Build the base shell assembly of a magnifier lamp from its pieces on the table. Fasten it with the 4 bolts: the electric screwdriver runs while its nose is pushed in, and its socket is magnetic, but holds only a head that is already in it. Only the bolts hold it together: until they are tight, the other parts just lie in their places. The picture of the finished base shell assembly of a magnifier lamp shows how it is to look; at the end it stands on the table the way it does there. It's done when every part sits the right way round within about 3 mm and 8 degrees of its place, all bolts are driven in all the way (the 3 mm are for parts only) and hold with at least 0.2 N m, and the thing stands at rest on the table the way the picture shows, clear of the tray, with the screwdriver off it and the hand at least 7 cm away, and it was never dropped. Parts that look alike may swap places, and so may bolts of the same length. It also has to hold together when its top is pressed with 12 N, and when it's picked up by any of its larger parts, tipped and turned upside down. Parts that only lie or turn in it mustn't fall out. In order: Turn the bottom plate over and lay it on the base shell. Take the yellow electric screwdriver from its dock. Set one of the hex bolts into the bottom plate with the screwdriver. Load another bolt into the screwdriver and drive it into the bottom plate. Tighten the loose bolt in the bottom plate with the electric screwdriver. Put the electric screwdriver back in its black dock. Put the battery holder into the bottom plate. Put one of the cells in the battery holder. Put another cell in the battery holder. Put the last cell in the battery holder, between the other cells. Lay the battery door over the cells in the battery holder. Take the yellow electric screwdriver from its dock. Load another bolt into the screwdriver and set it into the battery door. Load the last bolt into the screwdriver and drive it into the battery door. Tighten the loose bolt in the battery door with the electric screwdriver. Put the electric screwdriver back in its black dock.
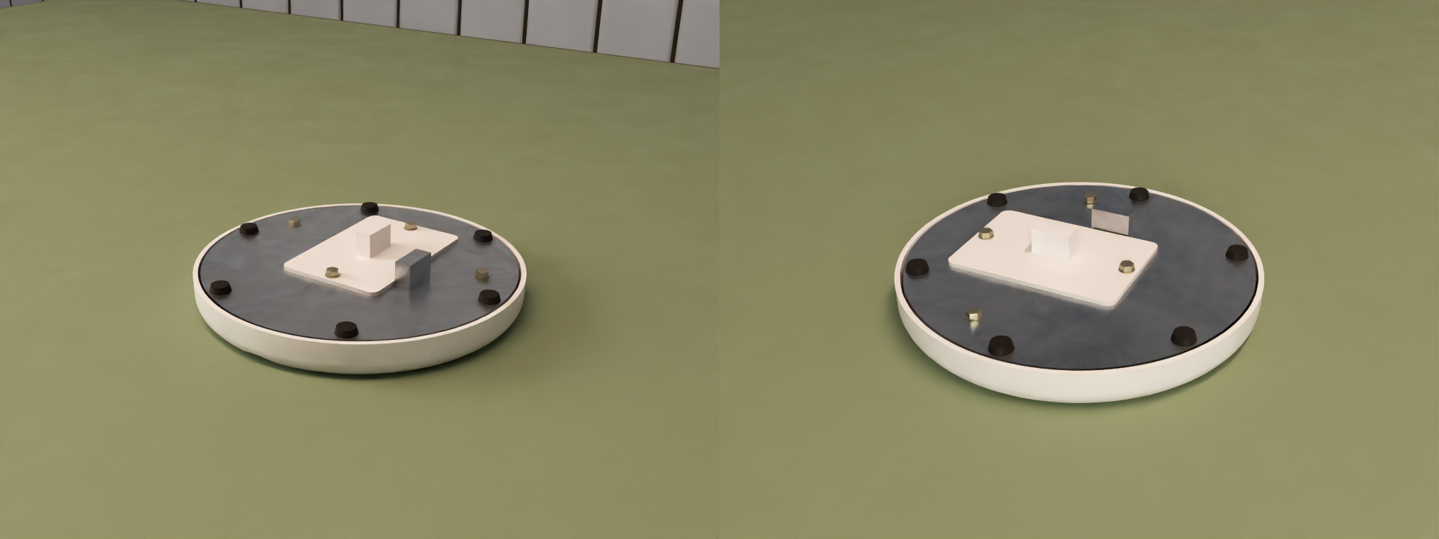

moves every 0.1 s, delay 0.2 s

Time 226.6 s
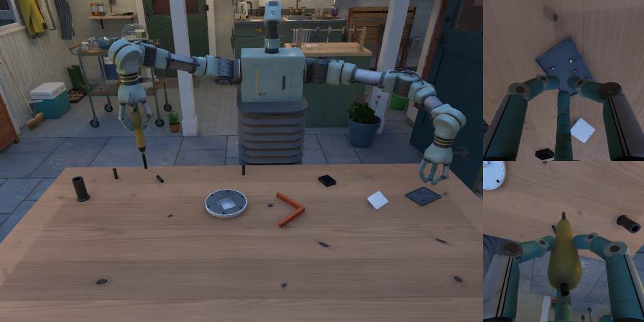C531 R409618512500600500403500526025t500480646i519511645m483510645e404574581 L678678509500600500544500410013t500515647i513493646m487493646e668607578

Rt501529482
Rt501529482
Rt501529482
Rt501529482
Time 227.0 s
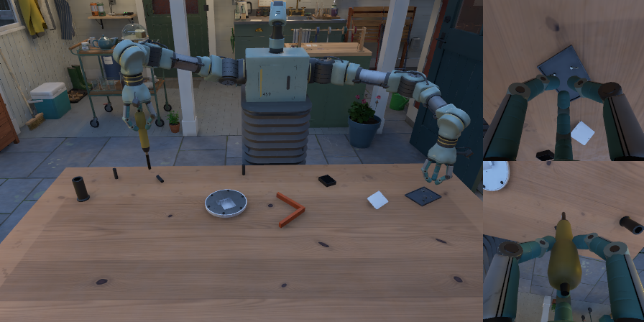C531 R409619511500600501403500526025t500480646i519511645m483510645e406574581 L678677509500600500544500410013t500515647i513493646m487493646e670607579

Rt501529482
Rt501529482
Rt501529482
Rt501529482
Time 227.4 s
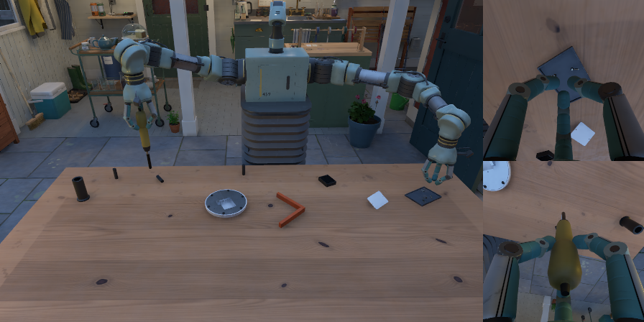C531 R411618511500600500403500526025t500480646i519511645m483510645e406574580 L680678509500600500544500410013t500515647i513493646m487493646e670607579

Rt501529482
Rt501529482
Rt501529482m532481476
Rt501529482
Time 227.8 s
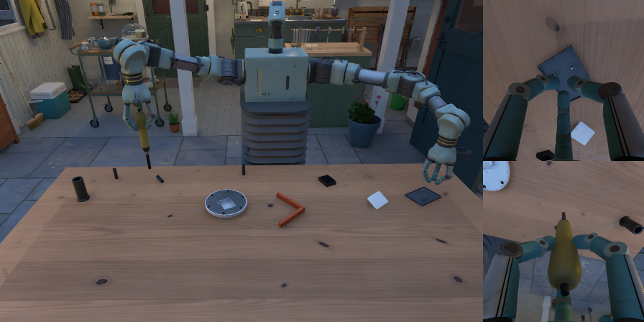C531 R410619511500600500403500526025t500480646i519511645m483510645e406574581 L679677509500600500544500410013t500515647i513493646m487493646e670607579

Rt501529482
Rt501529482
Rt501529482
Rt501529482 L499499501
Rt501529482 L497501499500502500500
Rt501529482 L494504497500504500500
Rt501529482 L489508494500506500500
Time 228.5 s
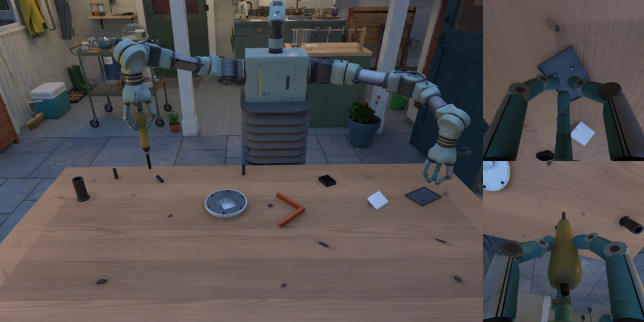C531 R410619511500600500403500526025t500480646i519511645m483510646e406574581 L679677509500600500544500410013t500515647i513493646m487493646e670607579

Rt501529482 L486511492500508500500
Rt501529482 L483512490500509500500
Rt501529482 L484511490500509500500
Rt501529482 L487509492500507500500
